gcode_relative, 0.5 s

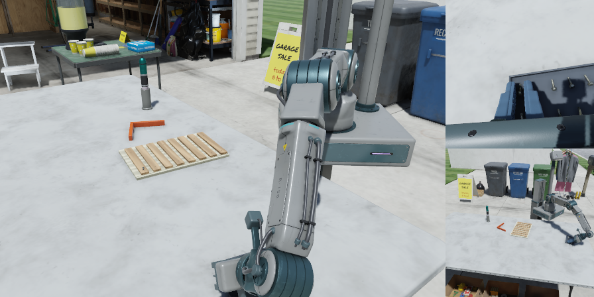R 548 -279 19, -68 -40 -61, -42 90 -11, 11. Base. Camera 1093 -253 556, -89 -5 -44, -6 100 0

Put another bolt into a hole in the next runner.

G91 G1 X0.1 Y0.1 Z-0.4 A0.0 B0.0 C0.0 S0.0
